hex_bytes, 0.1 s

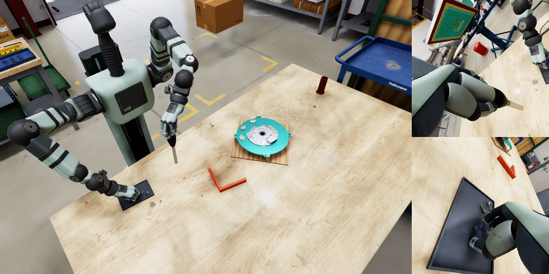R -399 983 586, -1 100 0, 99 1 14, 0, tips 15 34 90, 16 46 91, 6 37 56, -8 35 50. L -177 664 666, -3 98 -21, 49 20 85, 27, tips 13 -19 104, 20 -59 105, 5 -58 105, -9 -36 47. Base. Camera 983, -5 72 69, 100 7 0

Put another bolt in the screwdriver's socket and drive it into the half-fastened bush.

800800800800800800FFF80080080080080080080080480F8007FA80E800800800800800800DA7800800800800800800800800800800800800800800800
